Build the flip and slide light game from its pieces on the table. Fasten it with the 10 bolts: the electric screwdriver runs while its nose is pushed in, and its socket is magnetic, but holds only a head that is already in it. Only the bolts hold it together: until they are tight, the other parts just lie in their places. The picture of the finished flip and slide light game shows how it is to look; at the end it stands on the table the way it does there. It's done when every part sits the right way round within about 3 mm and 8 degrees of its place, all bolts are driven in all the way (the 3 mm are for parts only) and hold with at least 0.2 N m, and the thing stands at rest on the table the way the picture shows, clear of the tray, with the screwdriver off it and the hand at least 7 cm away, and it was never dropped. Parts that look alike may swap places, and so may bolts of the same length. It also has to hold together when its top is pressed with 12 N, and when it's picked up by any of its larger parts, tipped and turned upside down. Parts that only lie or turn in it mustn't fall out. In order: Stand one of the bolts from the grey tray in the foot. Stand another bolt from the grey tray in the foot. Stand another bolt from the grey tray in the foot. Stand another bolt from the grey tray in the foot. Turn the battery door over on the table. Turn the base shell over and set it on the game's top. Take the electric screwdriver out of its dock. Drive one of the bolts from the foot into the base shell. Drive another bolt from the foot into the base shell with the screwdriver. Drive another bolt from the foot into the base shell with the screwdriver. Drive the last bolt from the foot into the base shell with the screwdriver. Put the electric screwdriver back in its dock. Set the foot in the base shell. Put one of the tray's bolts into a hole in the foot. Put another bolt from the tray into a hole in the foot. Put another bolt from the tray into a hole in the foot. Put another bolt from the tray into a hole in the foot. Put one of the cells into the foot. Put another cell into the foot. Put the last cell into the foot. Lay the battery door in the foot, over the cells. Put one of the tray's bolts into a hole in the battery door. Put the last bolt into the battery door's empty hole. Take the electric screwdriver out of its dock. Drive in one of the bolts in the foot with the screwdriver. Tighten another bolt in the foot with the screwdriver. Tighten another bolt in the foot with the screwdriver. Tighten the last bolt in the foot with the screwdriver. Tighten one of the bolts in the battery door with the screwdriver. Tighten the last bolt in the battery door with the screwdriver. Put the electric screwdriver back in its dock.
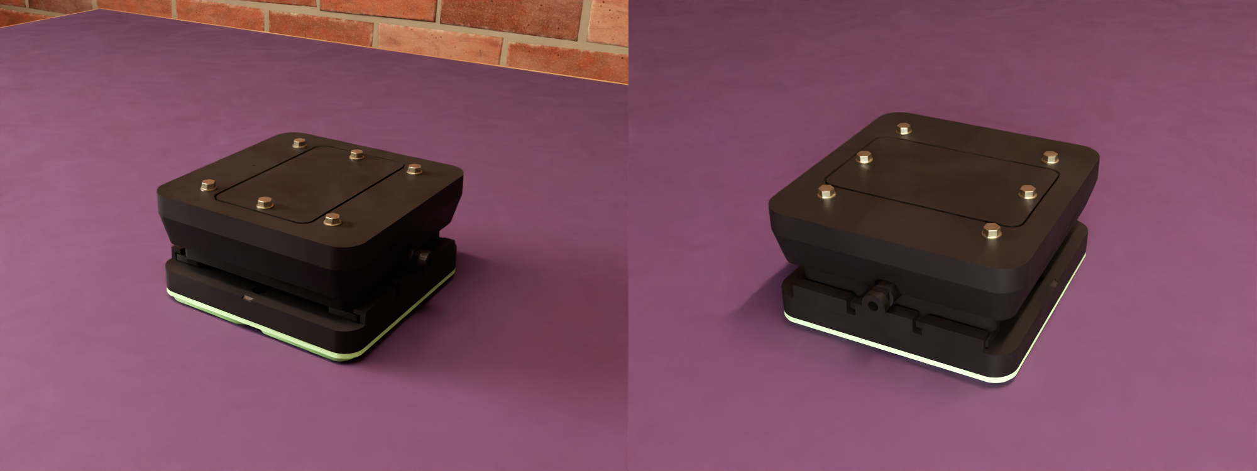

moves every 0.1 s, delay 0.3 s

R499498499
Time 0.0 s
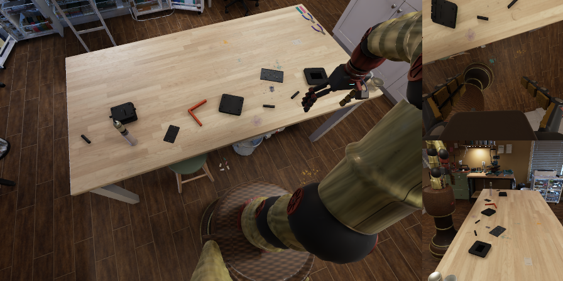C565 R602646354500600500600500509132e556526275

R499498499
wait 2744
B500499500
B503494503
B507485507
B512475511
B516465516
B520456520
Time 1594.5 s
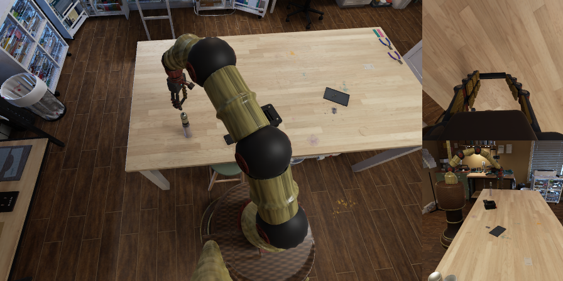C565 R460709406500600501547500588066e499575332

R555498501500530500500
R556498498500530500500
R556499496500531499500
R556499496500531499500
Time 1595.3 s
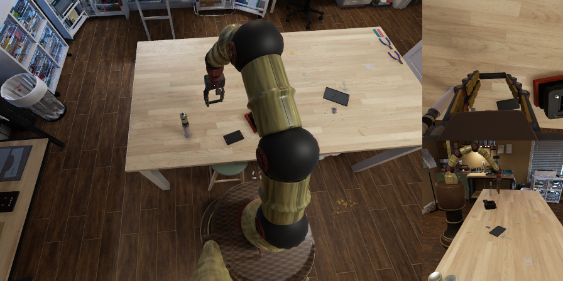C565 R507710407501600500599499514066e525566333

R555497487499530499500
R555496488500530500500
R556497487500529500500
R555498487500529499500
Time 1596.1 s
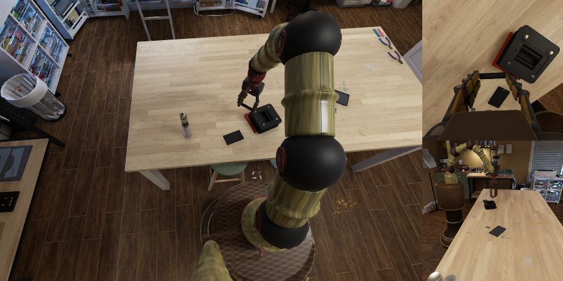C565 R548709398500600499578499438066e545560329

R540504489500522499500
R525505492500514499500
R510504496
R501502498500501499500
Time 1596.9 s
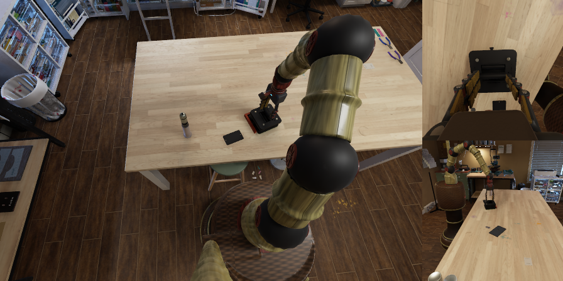C565 R573713392501600499540499408066e559561327

hold
hold
hold
hold
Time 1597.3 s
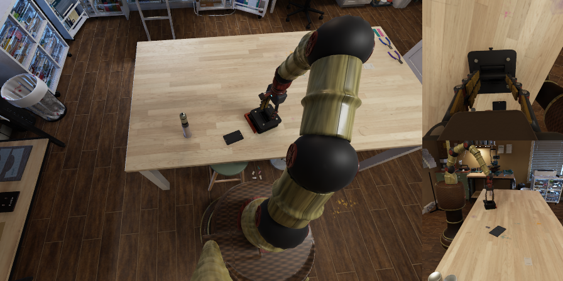C565 R573713392501600499540499408066e560561328

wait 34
R499501498
R499503498
R498504497
R498503498501501500500
R498502498
hold
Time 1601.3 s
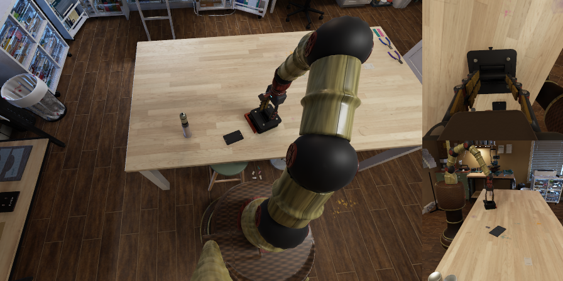C565 R573715392501600499540499408066e560562328

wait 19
R500499499
R500501498
R500503498
R500503499
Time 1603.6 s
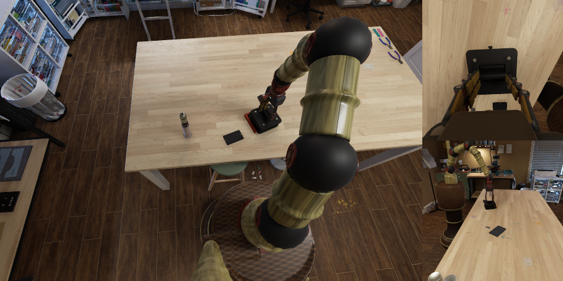C565 R572716391501600499539499408066e559563328

R500503499
R500503499
R499503499
R499502499
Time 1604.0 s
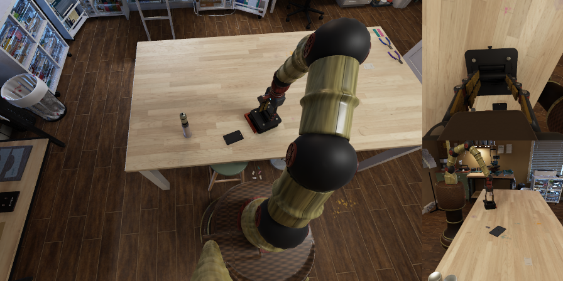C565 R573717391501600499539499408066e560564329

R499502499
R500502499
R500501499
R500500499
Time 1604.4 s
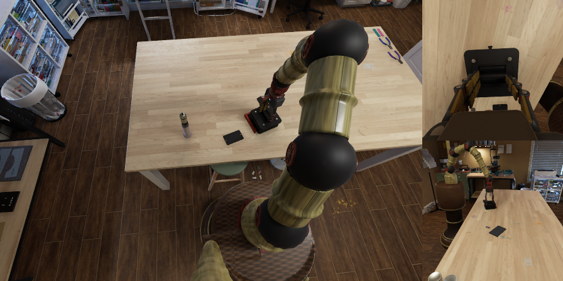C565 R572719391501600499539499408066e560565330

R500500499
hold
R500498499500500500514
R500498499500500500507
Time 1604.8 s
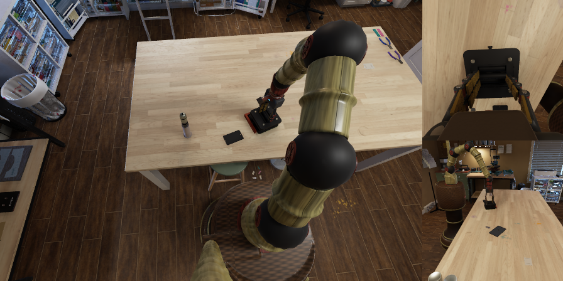C565 R573720391501600499539499408066e560565330

hold
hold
hold
hold
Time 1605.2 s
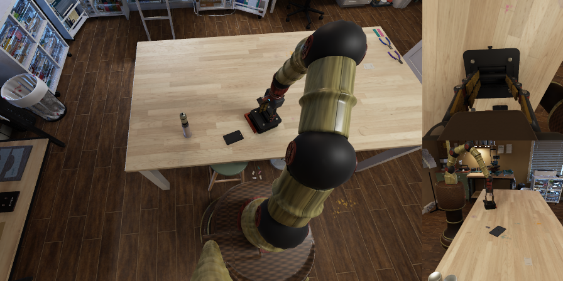C565 R573720391501600500539499408069e560565330

hold
hold
hold
R499499499
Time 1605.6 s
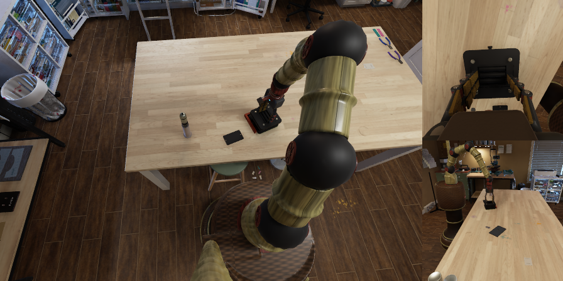C565 R573720391501600500539499408074e560565330

hold
hold
hold
R500498499
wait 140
R500495499
R499491499
R491488495
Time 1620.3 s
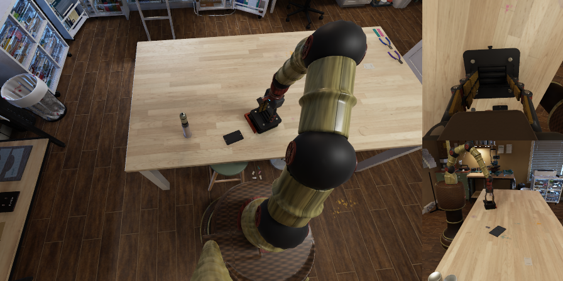C565 R573720391501600500539499408074e560565330

R480489488
R469491482
R461494478
R457496476
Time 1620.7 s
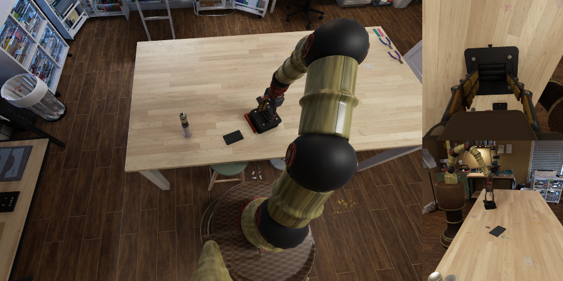C565 R569717389501600500539499408074e557562328

R456498475
R455499473
R454501474499500501500
R455505475
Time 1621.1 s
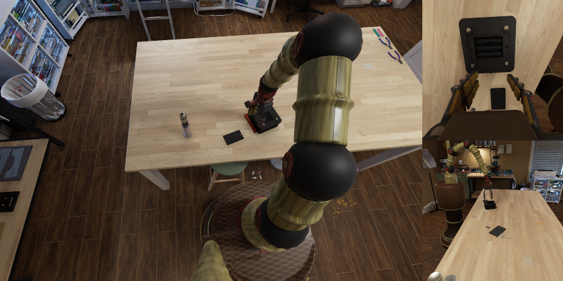C565 R555715382501600500539499408074e551558325

R458512476
R467519480
R479525487
R491522493
